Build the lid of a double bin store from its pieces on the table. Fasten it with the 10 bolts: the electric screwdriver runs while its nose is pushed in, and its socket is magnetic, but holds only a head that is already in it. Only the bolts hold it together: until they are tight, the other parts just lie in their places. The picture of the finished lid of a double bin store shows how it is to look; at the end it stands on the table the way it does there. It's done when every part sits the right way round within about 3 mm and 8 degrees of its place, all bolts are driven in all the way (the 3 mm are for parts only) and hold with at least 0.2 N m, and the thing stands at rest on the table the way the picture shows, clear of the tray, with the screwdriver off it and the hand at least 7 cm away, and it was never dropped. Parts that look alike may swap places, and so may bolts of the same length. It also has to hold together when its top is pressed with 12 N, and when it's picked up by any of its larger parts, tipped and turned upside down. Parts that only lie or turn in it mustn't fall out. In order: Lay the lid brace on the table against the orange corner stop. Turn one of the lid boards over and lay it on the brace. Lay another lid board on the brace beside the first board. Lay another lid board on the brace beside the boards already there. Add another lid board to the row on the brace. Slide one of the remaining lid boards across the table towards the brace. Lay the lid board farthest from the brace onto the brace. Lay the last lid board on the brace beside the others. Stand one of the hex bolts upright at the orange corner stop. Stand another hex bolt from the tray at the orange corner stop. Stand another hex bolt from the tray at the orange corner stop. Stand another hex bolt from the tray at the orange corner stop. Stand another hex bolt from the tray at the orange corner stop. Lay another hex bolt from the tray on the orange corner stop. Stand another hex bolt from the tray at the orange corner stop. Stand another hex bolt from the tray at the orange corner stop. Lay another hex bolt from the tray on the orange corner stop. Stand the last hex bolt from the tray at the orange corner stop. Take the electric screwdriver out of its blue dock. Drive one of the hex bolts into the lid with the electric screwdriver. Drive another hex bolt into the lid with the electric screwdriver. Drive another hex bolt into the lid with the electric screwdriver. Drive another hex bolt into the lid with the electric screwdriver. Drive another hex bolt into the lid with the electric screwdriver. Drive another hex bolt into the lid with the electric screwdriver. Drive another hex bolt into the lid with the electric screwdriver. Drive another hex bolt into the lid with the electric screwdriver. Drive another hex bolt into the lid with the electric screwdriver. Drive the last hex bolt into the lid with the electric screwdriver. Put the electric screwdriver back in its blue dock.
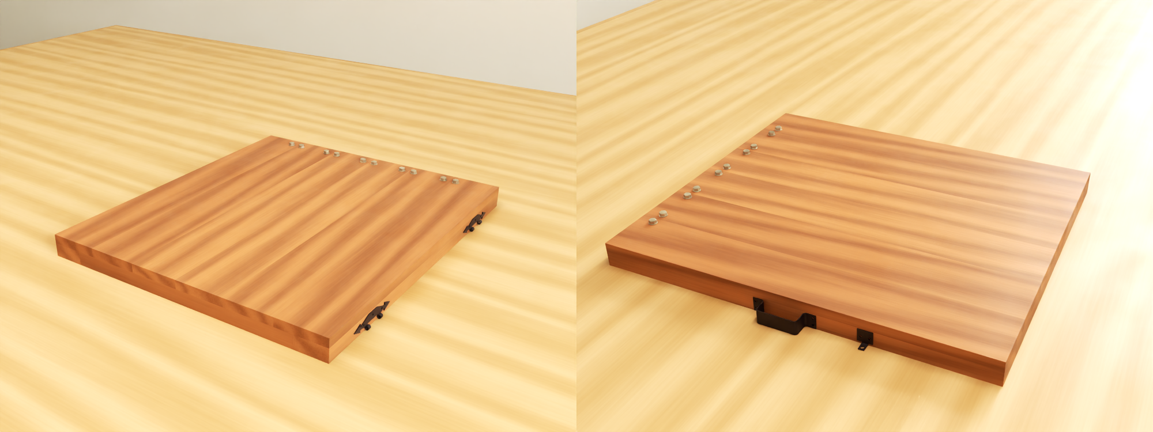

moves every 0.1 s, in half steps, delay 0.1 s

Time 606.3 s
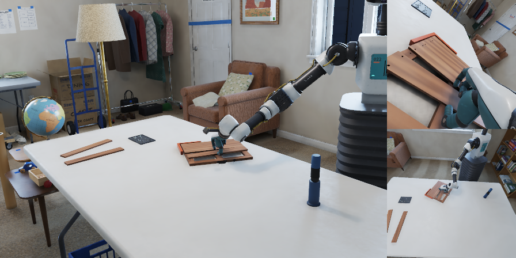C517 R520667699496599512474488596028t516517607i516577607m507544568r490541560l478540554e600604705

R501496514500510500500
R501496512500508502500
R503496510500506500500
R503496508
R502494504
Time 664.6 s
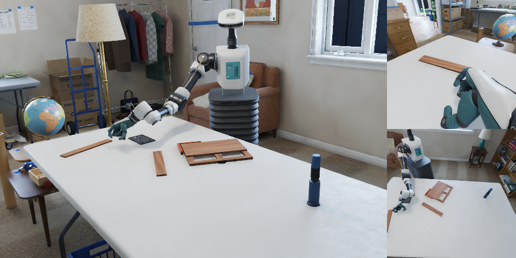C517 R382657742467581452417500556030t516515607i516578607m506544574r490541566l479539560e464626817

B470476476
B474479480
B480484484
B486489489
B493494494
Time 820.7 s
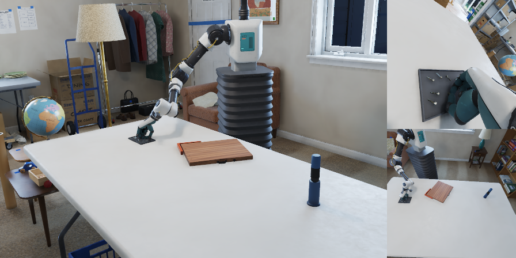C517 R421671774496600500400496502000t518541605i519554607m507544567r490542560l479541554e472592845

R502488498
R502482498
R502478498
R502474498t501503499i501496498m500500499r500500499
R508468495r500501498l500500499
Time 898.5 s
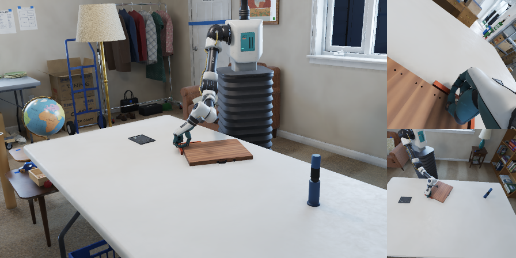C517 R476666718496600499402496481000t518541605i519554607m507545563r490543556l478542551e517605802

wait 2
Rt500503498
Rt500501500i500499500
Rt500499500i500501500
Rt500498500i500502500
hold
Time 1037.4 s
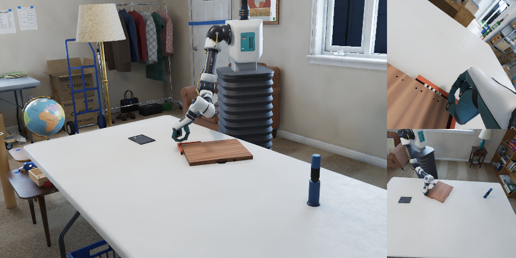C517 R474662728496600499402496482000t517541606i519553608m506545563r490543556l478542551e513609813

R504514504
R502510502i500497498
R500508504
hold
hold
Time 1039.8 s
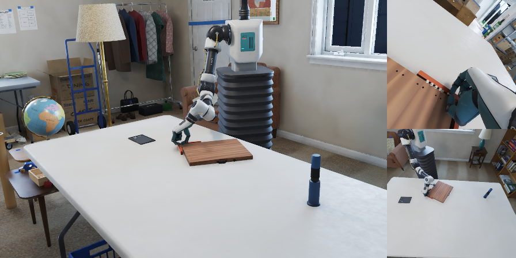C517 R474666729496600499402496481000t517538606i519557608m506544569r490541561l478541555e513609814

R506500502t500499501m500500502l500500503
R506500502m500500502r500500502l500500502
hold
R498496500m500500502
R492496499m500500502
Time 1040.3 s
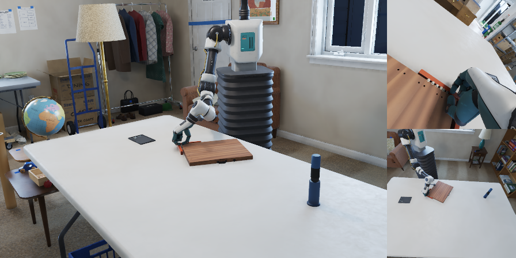C517 R475666729496600499402496481000t517537607i519557608m507544572r490541565l478540559e513609813

R490496499
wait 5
R502496500
hold
hold
hold
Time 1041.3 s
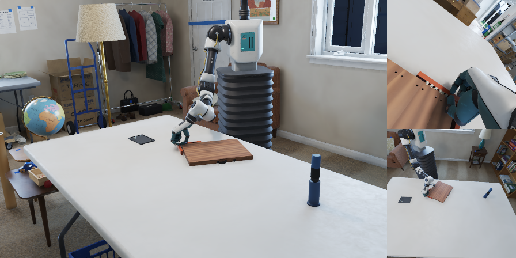C517 R473666728496600499402496481000t517536607i518557608m507544574r490541565l478540559e513609813

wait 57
Rt500498500i499502500
R502494502
R502490502
R502486502
R502484502
R502480502
R500478504
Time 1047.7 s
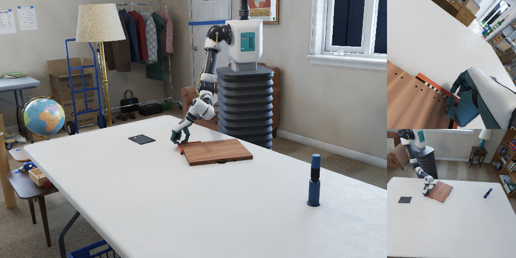C517 R473664728496600499402496481001t517535607i518558608m507544574r490541565l478540559e512609813

R495474508
R485472513
R470472526500498500500
R454476537500496500500t500499500i500502500
R437478552500494500500
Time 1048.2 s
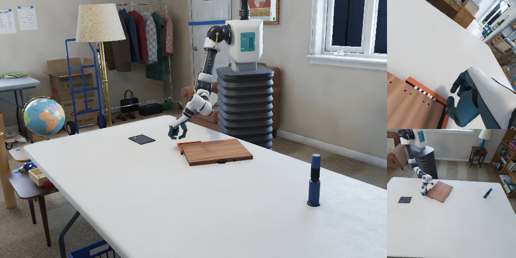C517 R468658733496600499402496480001t517535607i518559608m507544574r490541565l479540559e505609819

R426480559500492500500
R420484563500490500500
R422488561500488500500
R422490561500488500500
R422492561500488500500
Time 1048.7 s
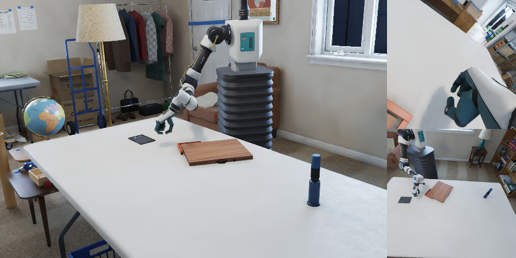C517 R448655748496600499404496471003t517534607i518560608m507544574r490541565l479540559e482600837

R422494561500488500500
R422496563500488500500
R424496561500488500500
R426498561500488500500
R428502557502488500500
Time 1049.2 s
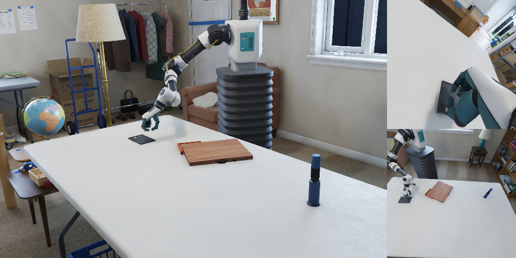C517 R428655763497600498408496461003t517534607i518560608m507544574r490541565l479540559e459575849

R431504553502490500500
R437504544500492500500
R443506542500492502500
R452508537500492502500
R460508533500494500500
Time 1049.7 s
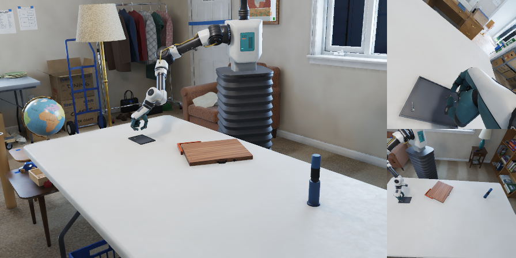C517 R412658774496600499412496453003t517534607i518560608m507544574r490541565l479540559e453561849

R470510526
R477512520500498500500
R487514513
R492510507
R498504504
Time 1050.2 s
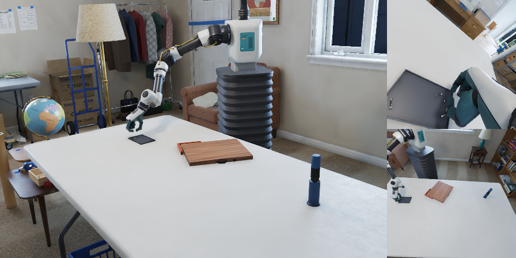C517 R406662779497600498412497452003t517534607i518560608m507544574r490541565l479540559e455565852

hold
hold
R504496500
hold
hold
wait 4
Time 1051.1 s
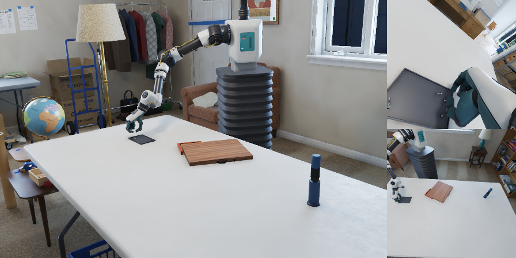C517 R406662779497600498412497452003t517534607i518560608m507544574r490541565l479540559e455566852

hold
hold
hold
hold
hold
hold
hold
hold
hold
hold
hold
hold
hold
hold
hold
hold
hold
R502496500
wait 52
R502502496
R503514488500504502500
R505524484500506500500
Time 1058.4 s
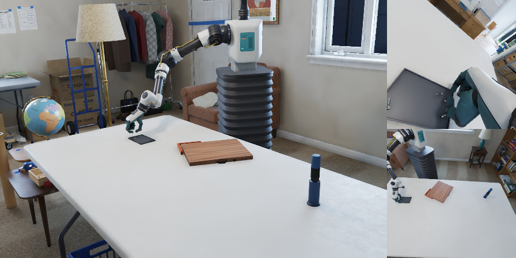C517 R406664778497600498412496453003t517534607i518560608m507544574r490541565l479540559e457570852

R505532486500506500500
R503530492
R504524496
R504512498
hold
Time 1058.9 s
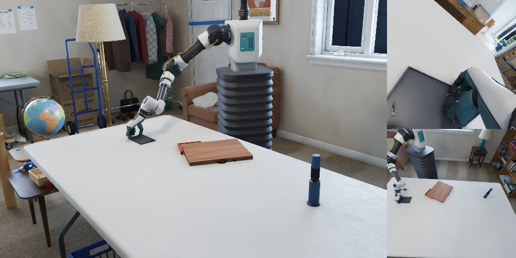C517 R406671776497600498411496455003t517534607i518560608m507544574r490541565l479540559e464581849

hold
hold
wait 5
R504498506i499500500
R509498509
R511498509
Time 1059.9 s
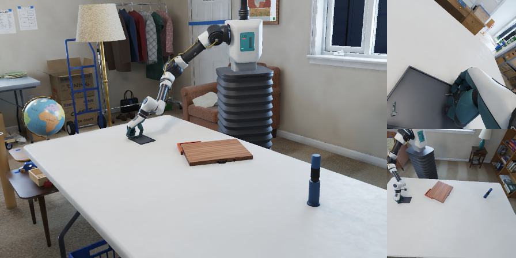C517 R406671777497600498411496455002t517534607i518560608m507544574r490541565l479540559e463581850

R514498505t500499500
R516500503
R516500499
hold
hold
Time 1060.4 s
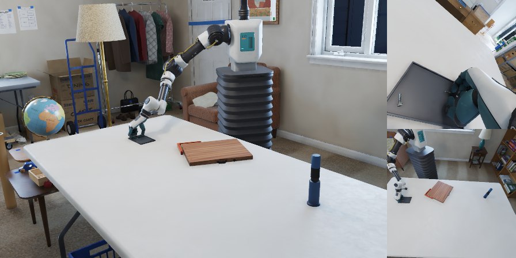C517 R409671778496600498411496455002t517535606i518560608m507544574r490541565l479540559e463580852

hold
Rt501498501i500500501
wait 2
Rt500498501
Rt500499500
Rt500502499i500497499m500500499
R504498498t500505498i501495498m500500497r500500497l500500498
Rt500506497i501494497l501500497
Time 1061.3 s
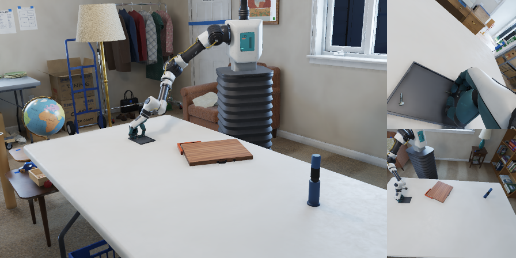C517 R409671778497600498411496455002t518534606i518559607m507544574r490541565l478540559e463581852

Rt500505498m500500497
Ri500497499m500500497r500500497l501501498
R502496500t500502500m500500497l500500498
Rt500502500i500498500m500500497r500500497l500500498
Rt500501501i500499501m500500497r500501497l500500498
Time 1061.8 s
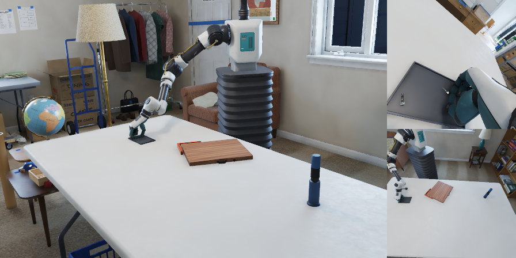C517 R409672778497600498411496455000t518540604i519553605m507544568r490541561l479540555e464581852

R502498500t500503500i500498500m500500497l500501498
Rt500503499i500497499m500500497r500501497l500501498
Rt501504499m500500497l500501498
Ri501496499m500501498r500501498
R502498500m500501498l500501499
Rr500501499
Rt500504498r500501499
hold
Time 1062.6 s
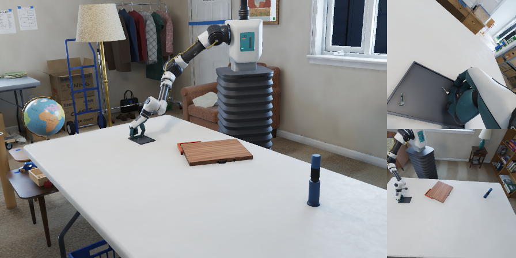C517 R409672778497600498411496455000t518541605i520552606m507545562r490543556l478542551e464581851

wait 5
R502496500t500501499i500499500m500499503r500499502l501499501
R502494500t500496501i499504501m500498507r500499504l500499503
R502488498t500493501i499508501m499500508r500497507l501498507
R504482498i499507501m499501507r500498508
R504476500m500500506
R502474502r500500502l500499502
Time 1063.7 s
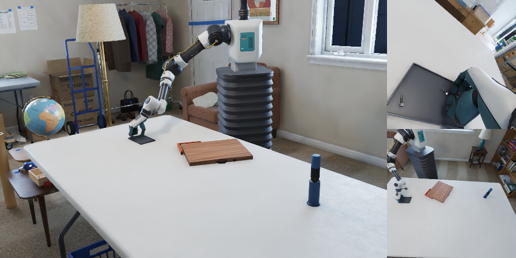C517 R409670777497600498411496455002t518535606i519559607m506544571r490540564l479540558e462578852

R499474508m500500502r500500501
R495476514m500500501l500499501
R493476520l500500501
R495476518t500499500
R497480514
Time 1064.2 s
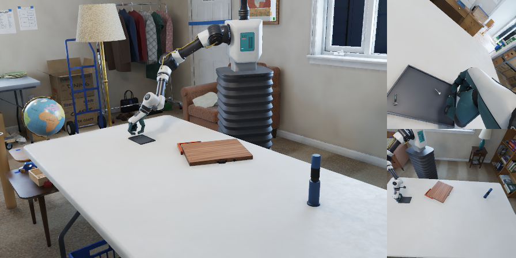C517 R408664781497600498411496455002t518534606i519560608m506543575r490540566l479539559e456567853

R499486508
R500490504i499501500
hold
hold
hold
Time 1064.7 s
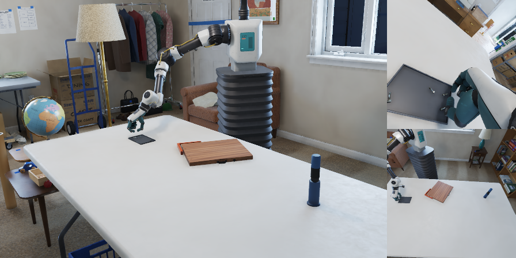C517 R407663782497600498411496455004t518533606i518561608m506543575r490540566l479539560e454563853

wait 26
Rt500499500i500501500
R507500489500498500500
R515506477500494500500
R518514469500490500500
R520520467500486502500
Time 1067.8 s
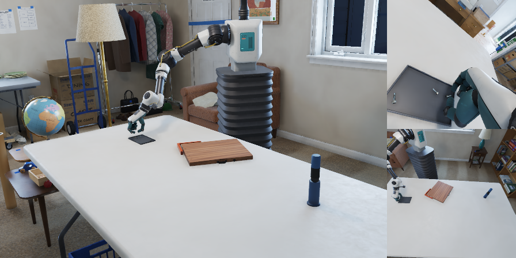C517 R409664779497600498413496452005t518533606i518562608m506543575r490540566l479539560e457569853

R516524471500488502500
R515526477500492500500
R507522487500496500500
R504516494
R502508498
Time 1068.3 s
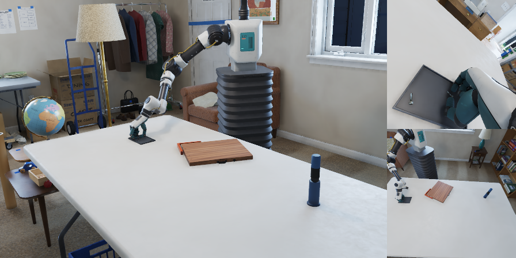C517 R411671774497600498416496446005t518533606i518562608m506543575r490540566l479539560e464581851

hold
Rt500500501
hold
Rt500499501
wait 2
Ri500500501
Rt500499502
hold
Ri499500501
Rt500501501i500498500
Rt500501499i500498499m500500499
R502498500t501504498i501495498m500500497r500501498l500500498
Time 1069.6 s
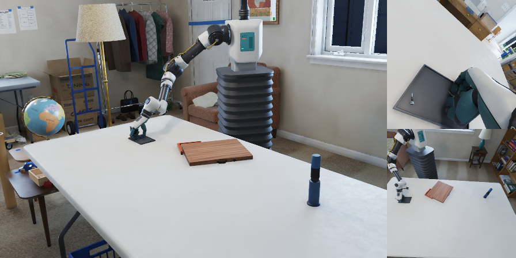C517 R411671774497600498416496446003t517534606i518560608m506543574r490540566l479539560e464582851

Rt501506497i501494497r500500497l501500497
R502496500m500500497r500500497
Rt500504499m500500497r500500497l501501497
Ri500498500m500500497r500500497
Rt500502500i500498500m500500497r500500497l500500498
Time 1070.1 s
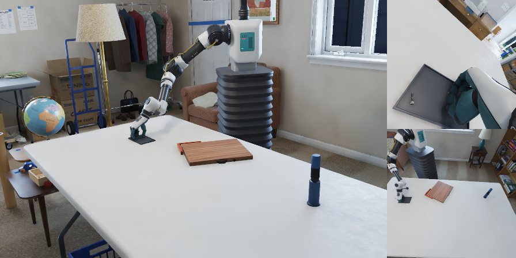C517 R411671774497600498416496446000t518540604i519554605m507543569r490540561l479540556e464581851

Rt500502500i500498500m500500497r500500497l500500498
Rt500503499i500497499m500500497l500500498
Rt500504499m500500497r500501497l500501498
Rt500502499i500497499m500500497l500501498
Rt500497502i500502502m500501498
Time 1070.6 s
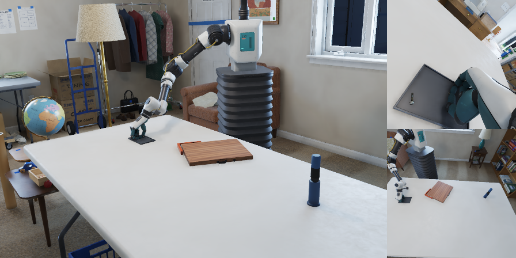C517 R411671774497600498416496446000t518541605i519554606m507544565r490541558l479540552e464581851

Rm500500502r500501502l500500501
Rt500499501i500501500m500500505r500500504l500499504
R502498500t500503499i500497499
Rt501506497i501494497m500500501r499500500l500500501
Rm500500497r499501498l500501498
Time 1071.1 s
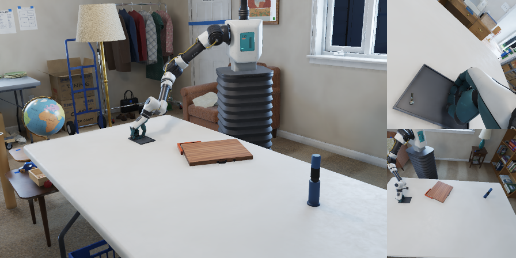C517 R411671774497600498416496446000t518540605i519553607m507544568r490541560l478540555e464582851

R504494500t500504498i501496498l501501498
R504498500t500505498m500500497r500501497l501501498
R502500498m500501498l500501498
Ri500495498m500501498
Rr500501498l500501498
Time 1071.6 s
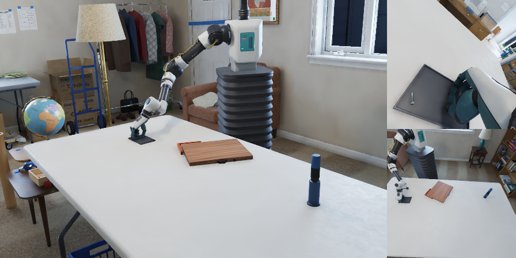C517 R411671774497600498416496446000t518540605i519553607m507544564r490542557l478542552e464582851

Rm500501499l500500499
Rt500502499i500498499r500501500
Rm500500501r500500502l501499501
Rm500499503r500499502l501499502
Rr500499502l501499502
Rt501503499i501497498
Rt501504499
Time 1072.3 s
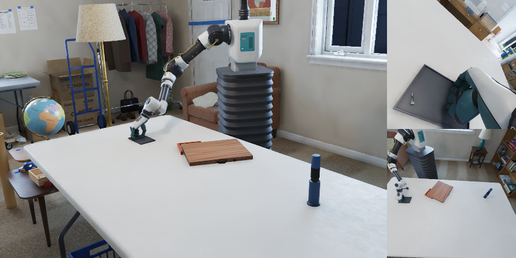C517 R411671774497600498416496446000t518540605i519553607m507544566r490542558l479541553e464582850

Ri501496498m500500499r500500499l500501499
Rt501505498m500501498r500501498
hold
Rm500501498r500501498l500500499
R502498500
R502496500
R502492500
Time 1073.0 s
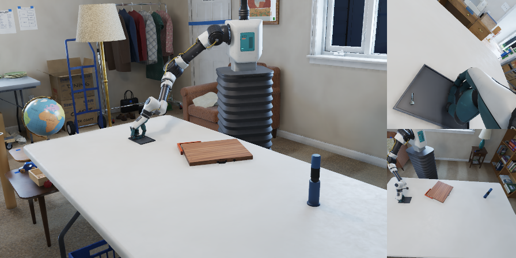C517 R411671774497600498416496446000t518541605i519553607m507545563r490543556l478541551e464582851

R502486500l500501500
R504480500i500495497
R504476500
R504474500i501495497
R508468495
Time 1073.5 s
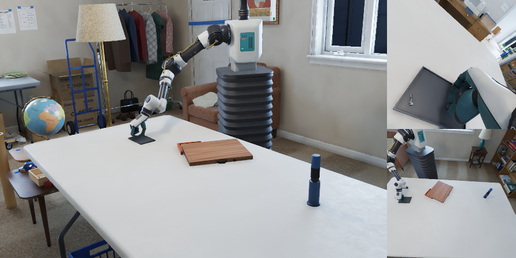C517 R412667774497600498416496446000t518541605i519554607m507545563r490543556l478542551e461577852

R515464487t500504498
R528462472500502500500
R543464459500504500500
R559468446500506500500
R568472437500510500500
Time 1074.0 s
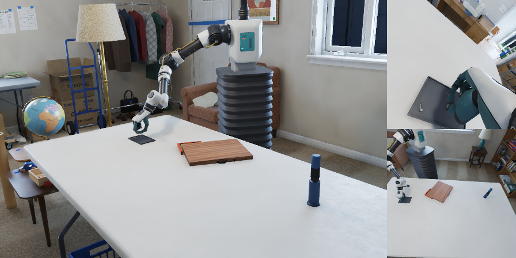C517 R419659766496600498415496448000t518541606i519553607m507545563r490543556l478542551e458572850

R574478431502512500500
R573484429502512500500
R575484429500512500500
R575486429500512500500
R575490427500514500500
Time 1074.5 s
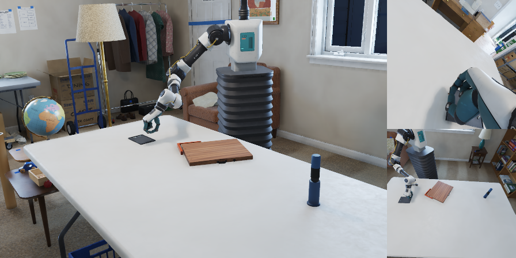C517 R437655749496600498409496458000t518541606i519553607m507545563r490543556l478542551e472592840

R573494425500514500500
R573496423500514500500
R573498425500514500500
R573502427500514500500
R572504431500512502500
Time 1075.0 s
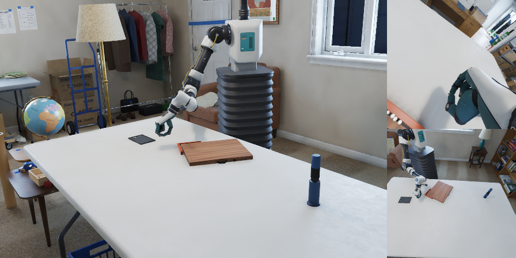C517 R456655730497600499405497469000t518541606i519553607m507545563r490543556l478542551e496605819

R568506433500512502500
R560506440500512500500
R555506446500510500500
R551504453500508500500
R544506461498506500500
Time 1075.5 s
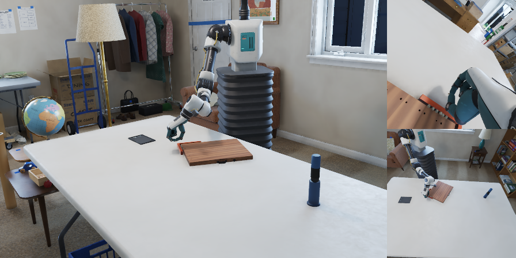C517 R471658715496600500402497478000t518541606i519553607m507545563r490543556l478542551e513603800

R536506466498506500500
R530508474
R525508478
R517510489
R510508495
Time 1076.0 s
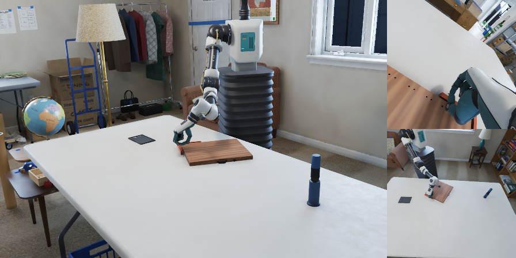C517 R478661708497600499402496481000t518541606i519553607m507545563r490543556l478542551e519599792

hold
hold
hold
hold
hold
hold
hold
hold
R502496502
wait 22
Rt501504498
hold
